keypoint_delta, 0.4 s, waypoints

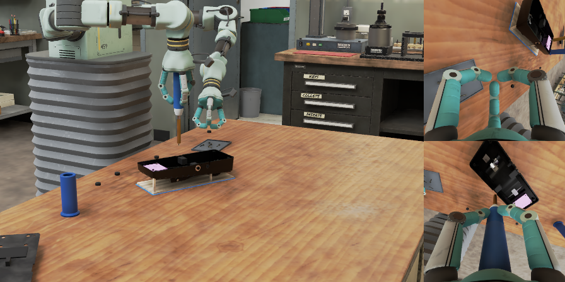R -93 336 1733, 1 99 11, -66 9 -74, 22, tips 0 -17 145, 18 4 145, -16 15 145. L -10 487 2017, -6 73 -69, 1 -69 -73, 12, tips 0 14 132, 12 -7 132, -12 -7 133. Base. Camera 576, 0 26 97, 100 0 0

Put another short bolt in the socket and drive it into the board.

R467510429488505470508498492t501523486i466490477m530478476 L498490498528539539488525546t500500500i500500500m500500500 B500500500
